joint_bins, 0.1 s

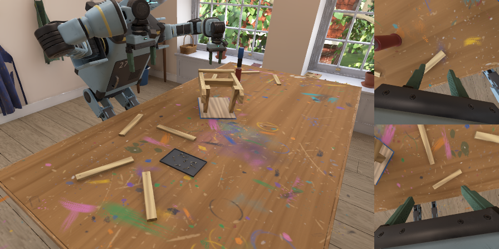R joints 144 52 -84 112 -68 106 -115, 438 -240 281, 0 1 -100, 0 -100 -1, 110. L joints 131 82 -91 119 94 -99 1, 408 425 146, -2 4 -100, -60 -80 -2, 52. Torso joints 333. Base. Camera 1138 -922 563, -49 71 -50, 81 58 2

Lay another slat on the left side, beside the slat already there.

128 128 128 128 128 128 128 255 124 141 128 127 125 133 92 120 128 128 128 128
